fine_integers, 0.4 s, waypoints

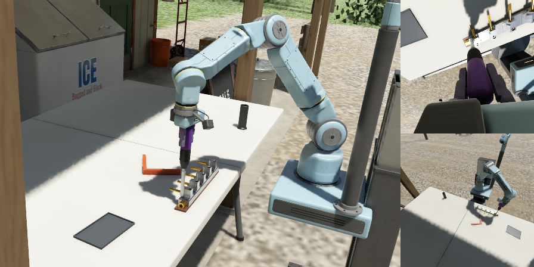R 430 389 219, 1 0 -100, -20 -98 0, 32. Base. Camera -20 1524 720, 31 -88 -36, -93 -36 9
43006,38860,21918,31249,-3099,134,3238,0,0,0

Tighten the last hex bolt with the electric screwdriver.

43079,38836,21146,31259,-3169,26,0,-8,-49,0
